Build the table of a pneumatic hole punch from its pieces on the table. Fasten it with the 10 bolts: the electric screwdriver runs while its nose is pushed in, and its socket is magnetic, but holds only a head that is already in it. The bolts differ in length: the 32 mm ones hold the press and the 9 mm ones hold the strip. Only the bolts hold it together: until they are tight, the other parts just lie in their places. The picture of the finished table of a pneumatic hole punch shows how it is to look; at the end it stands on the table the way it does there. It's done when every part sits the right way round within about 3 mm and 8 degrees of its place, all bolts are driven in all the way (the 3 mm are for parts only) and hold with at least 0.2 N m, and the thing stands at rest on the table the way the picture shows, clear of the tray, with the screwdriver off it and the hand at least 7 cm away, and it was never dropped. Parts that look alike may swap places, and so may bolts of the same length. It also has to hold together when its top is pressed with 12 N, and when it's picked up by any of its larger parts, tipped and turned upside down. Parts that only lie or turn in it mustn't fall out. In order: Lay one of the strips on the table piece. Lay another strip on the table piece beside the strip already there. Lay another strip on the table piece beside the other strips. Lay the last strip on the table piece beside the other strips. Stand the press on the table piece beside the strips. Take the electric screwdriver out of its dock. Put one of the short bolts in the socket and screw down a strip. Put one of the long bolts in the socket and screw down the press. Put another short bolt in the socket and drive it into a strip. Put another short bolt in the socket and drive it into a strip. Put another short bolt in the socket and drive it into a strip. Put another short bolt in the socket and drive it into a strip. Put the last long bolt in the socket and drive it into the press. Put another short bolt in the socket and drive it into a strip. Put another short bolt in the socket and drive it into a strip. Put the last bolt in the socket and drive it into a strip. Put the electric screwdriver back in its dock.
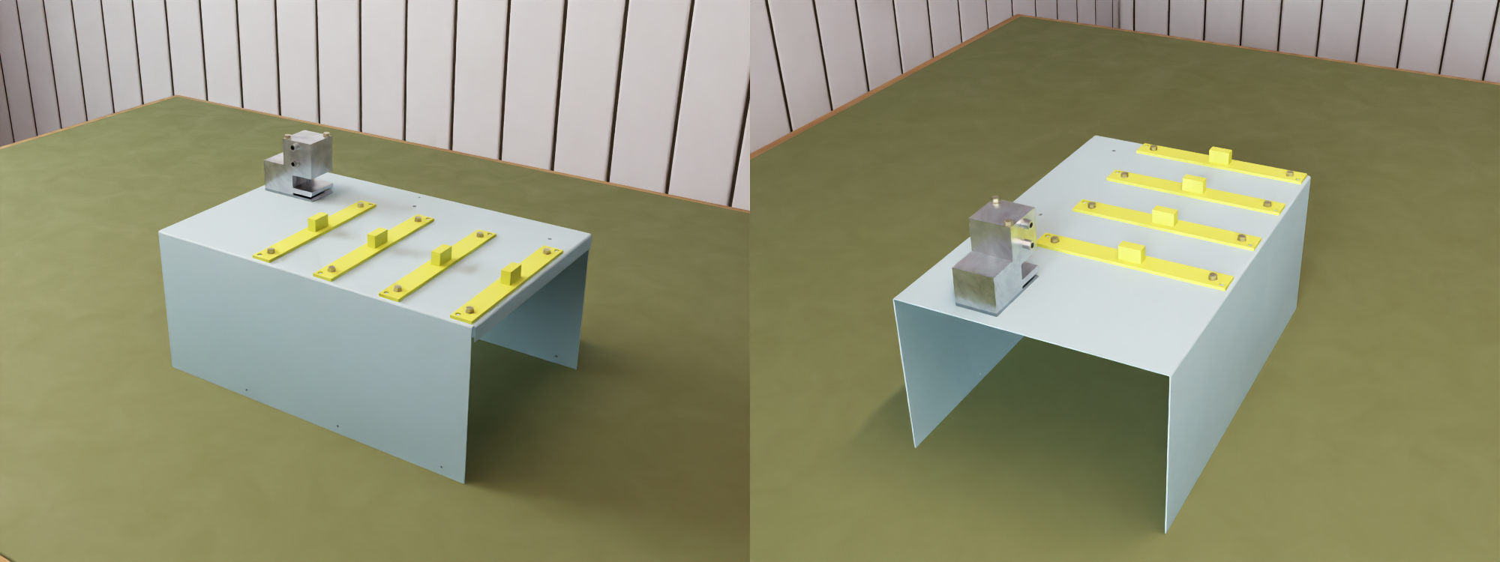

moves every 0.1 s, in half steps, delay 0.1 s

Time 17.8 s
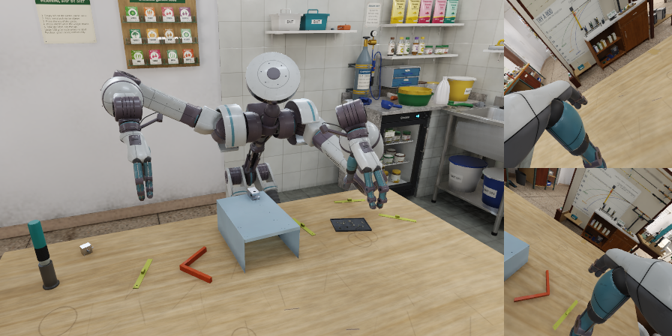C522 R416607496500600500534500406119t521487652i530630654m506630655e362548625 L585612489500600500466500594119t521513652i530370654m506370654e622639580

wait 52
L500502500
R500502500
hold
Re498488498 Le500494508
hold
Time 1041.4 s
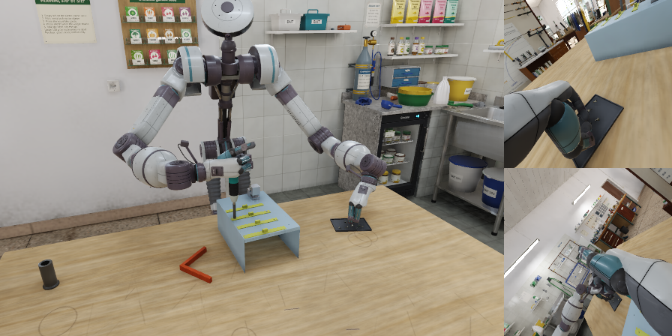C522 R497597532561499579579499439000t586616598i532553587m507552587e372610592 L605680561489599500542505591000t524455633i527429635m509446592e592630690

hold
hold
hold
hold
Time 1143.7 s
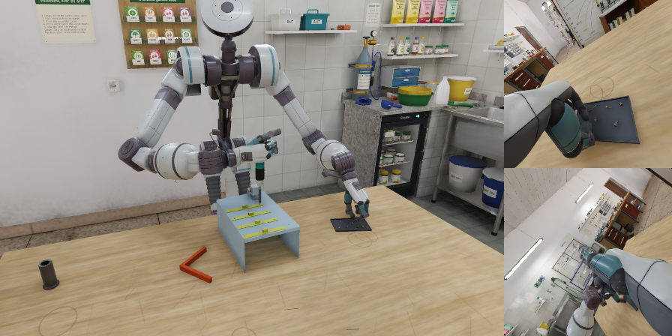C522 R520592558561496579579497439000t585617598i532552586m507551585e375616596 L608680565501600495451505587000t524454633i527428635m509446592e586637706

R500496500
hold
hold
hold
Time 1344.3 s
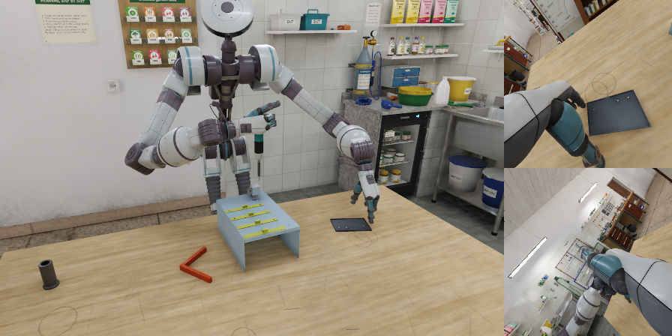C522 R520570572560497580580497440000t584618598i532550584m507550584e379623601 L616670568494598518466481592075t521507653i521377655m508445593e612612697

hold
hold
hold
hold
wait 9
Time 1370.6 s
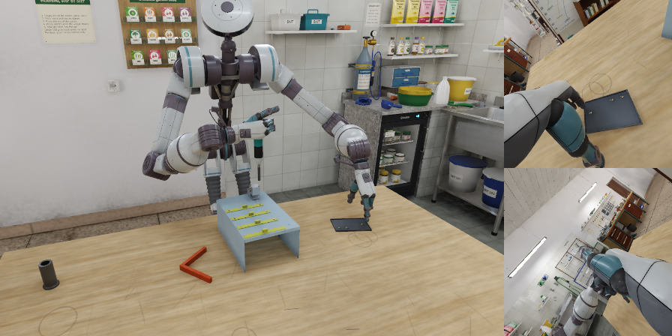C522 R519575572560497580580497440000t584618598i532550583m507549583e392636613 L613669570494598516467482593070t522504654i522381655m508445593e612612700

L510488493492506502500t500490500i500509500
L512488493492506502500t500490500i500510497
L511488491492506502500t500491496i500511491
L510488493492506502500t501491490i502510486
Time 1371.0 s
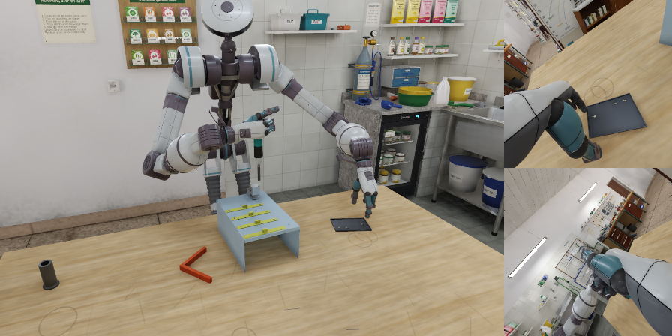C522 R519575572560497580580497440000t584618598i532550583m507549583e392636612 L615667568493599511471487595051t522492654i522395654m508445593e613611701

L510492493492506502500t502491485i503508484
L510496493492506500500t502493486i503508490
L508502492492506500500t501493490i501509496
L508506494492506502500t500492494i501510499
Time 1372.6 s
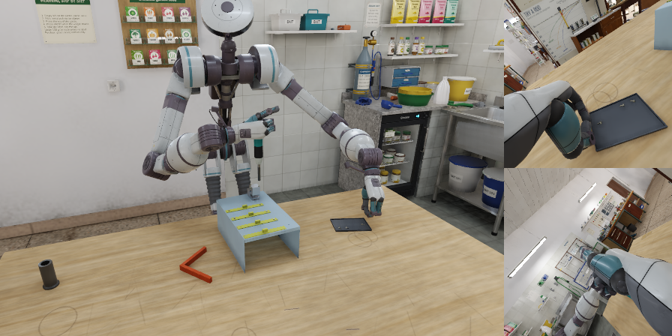C522 R519575572560497580580497440000t584618598i532550583m507549583e392636612 L621674561491599495485504599000t525453629i529438631m508446590e611614704

L504524498t499502503
L502520500t499502503m500500503
L500514500i499497501m500500501
L500508500498500500500m500500501
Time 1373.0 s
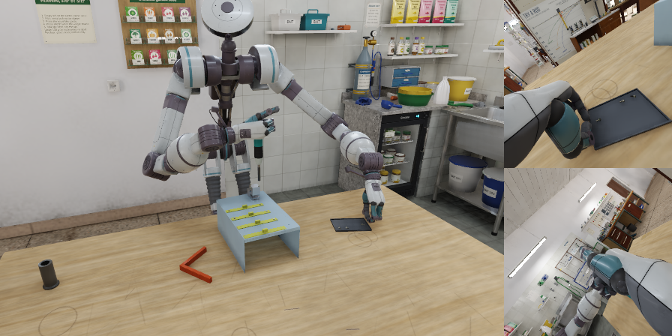C522 R519575572560497580580497440000t584618598i532550583m507549583e392636612 L621679561491599494486505599000t524454633i528430635m508445592e611614703

hold
hold
hold
hold
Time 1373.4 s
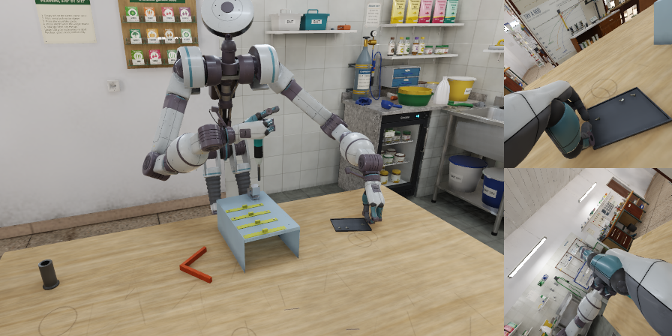C522 R519575572560497580580497440000t584618598i532550583m507549583e392636612 L621680561491599493486506599000t524455633i527429635m508446593e611615703

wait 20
L498500500
L494500498
L490502495
L486504493
L486506493
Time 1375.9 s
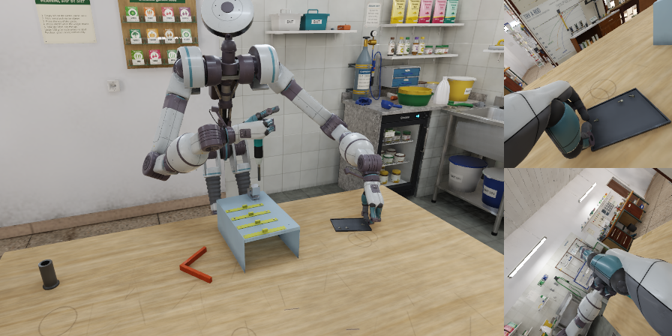C522 R519575572560497580580497440000t584618598i532550583m507549583e392636612 L620680560491599493486506599000t524455633i527429635m508446593e610615703

L486508493502500500500
L488510493
L490510495
L494508498
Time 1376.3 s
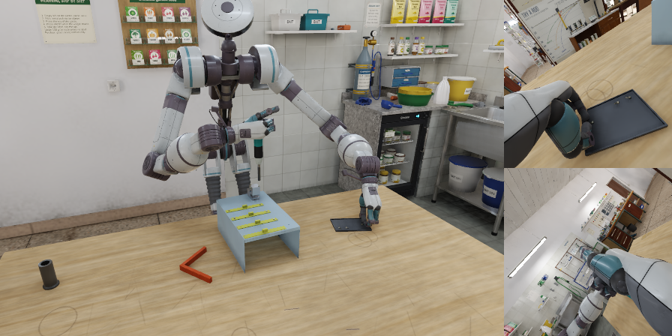C522 R519575572560497580580497440000t584618598i532550583m507549583e392636612 L618682559491599494486505599000t524455633i527429635m508446593e609616701

L498504500
hold
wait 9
L498502500
hold
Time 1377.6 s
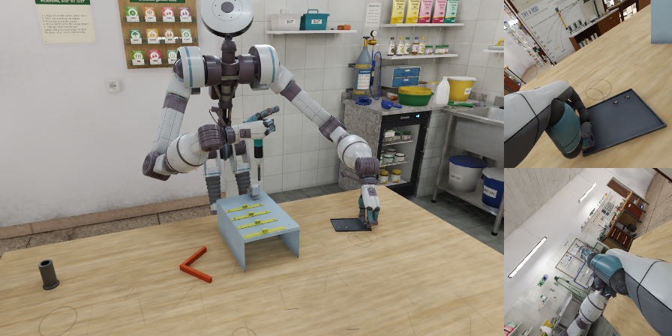C522 R519575572560497580580497440000t584618598i532550583m507549583e392636612 L617683559491599494486505599000t524455633i527429635m508446593e608617701

L500504500
L502504500500498500500t500497500i500503500
L500504500t500495500i500505500
hold
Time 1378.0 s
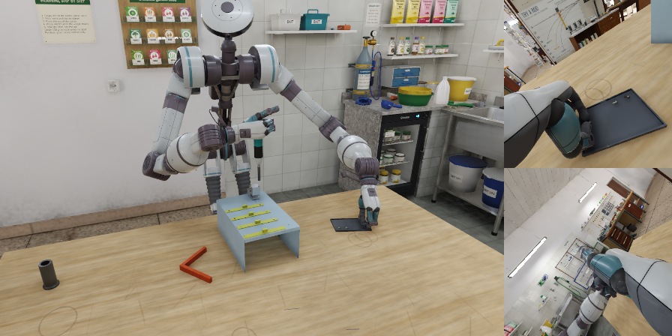C522 R519575572560497580580497440000t584618598i532550583m507549583e392636612 L617684559491599494485505599000t524454633i527429636m508446593e608617701

Lt500497500i500504500
Lt501499499i501502499m500500499
Lt501496498i501505498m500500496
Lt501494497i501507496
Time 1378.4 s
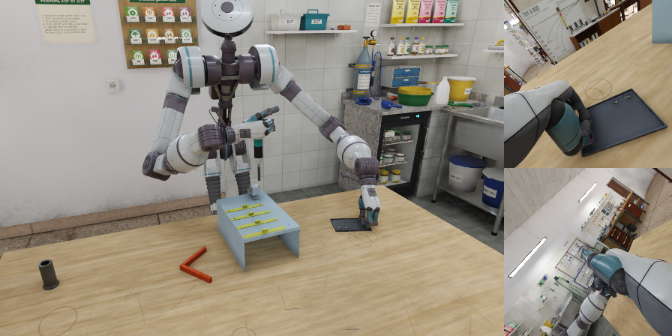C522 R519575572560497580580497440000t584618598i532550583m507549583e392636612 L617684559491599494485505599000t524450633i528433636m508446593e608617701

Li501506497m500500496
Lt501497499i501503499m500500496
Lm500500496
Li500502499m500500497
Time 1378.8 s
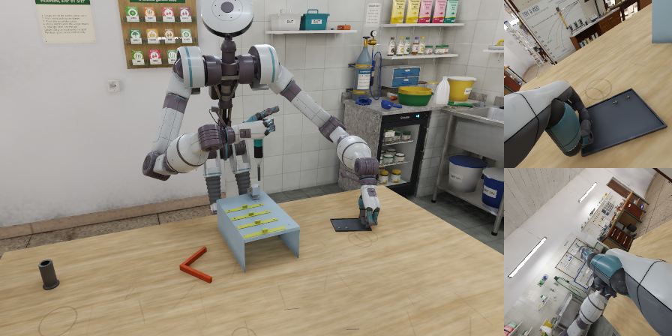C522 R519575572560497580580497440000t584618598i532550583m507549583e392636612 L617684559491599494485505599000t524450633i528434635m508445586e608617701

hold
hold
Lm500500501
hold
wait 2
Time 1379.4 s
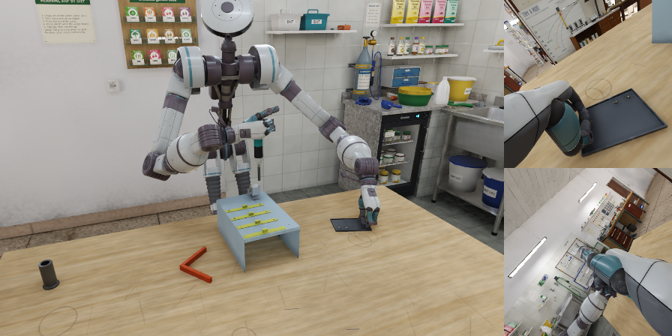C522 R519575572560497580580497440000t584618598i532550583m507549583e392636612 L617684559491599494485505599000t524450633i528434635m509445585e608617701

Le484516501
hold
Lm500500499
Lm500500497
L500500502
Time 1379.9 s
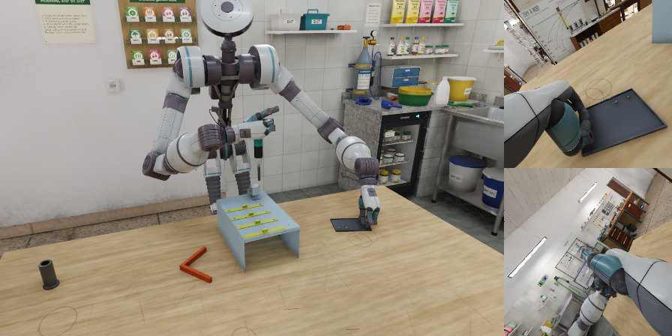C522 R519575572560497580580497440000t584618598i532550583m507549583e392636612 L617684559491599494485505599000t524450633i528434635m509445585e606619701

L500494502m500500497
L500488500
L500488498
L500492500
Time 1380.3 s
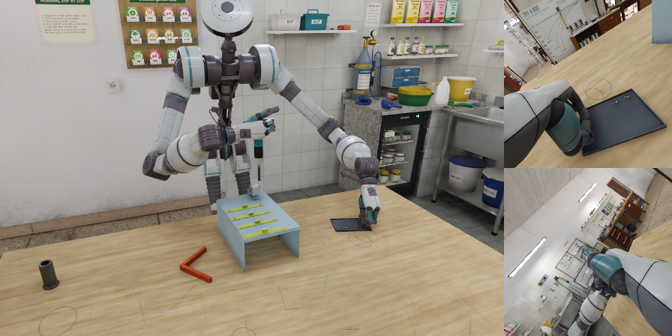C522 R519575572560497580580497440000t584618598i532550583m507549583e392636612 L617683559491599494485505599000t524450633i528434635m509445581e607619701

hold
hold
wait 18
Lt500497498
hold
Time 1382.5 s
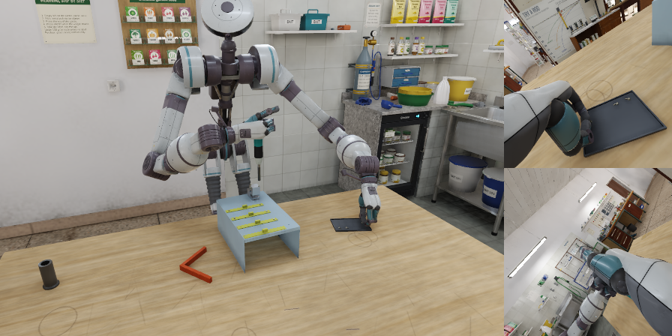C522 R519575572560497580580497440000t584618598i532550583m507549583e392636612 L617682559491599494485505599000t524450633i528434635m509445581e607619701

hold
hold
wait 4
L498498500
R504498500 L498494500
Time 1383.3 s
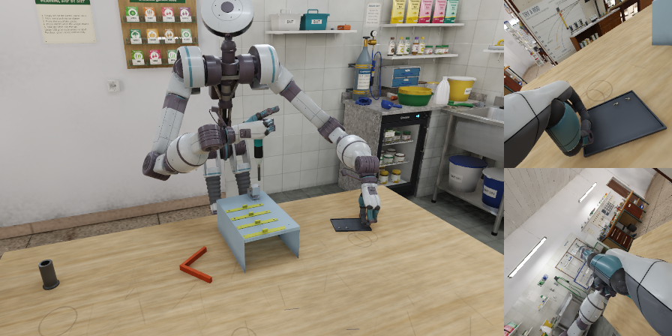C522 R519575572560497580580497440000t584618598i532550583m507549583e392636612 L617682559491599494485505599000t524450633i528434635m509445581e607619701

R508498498 L498490500
R514498499 L500484500
R522498497 L500476500500500502500
R530496496 L498464500500500506500
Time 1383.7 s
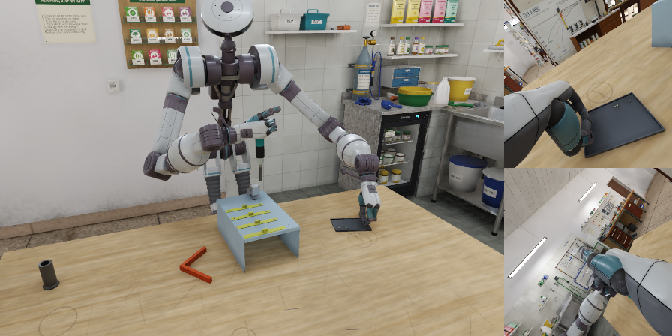C522 R521575572560496580580497440000t584618598i532550583m507549583e393636612 L617679559491599494485505599000t524450633i528434635m509445581e607618701

R537494492 L496456500499500510500
R539494492 L494450498499500516500
R539496492498502502500 L490448495501500524500
R540496494 L480450495502500530500
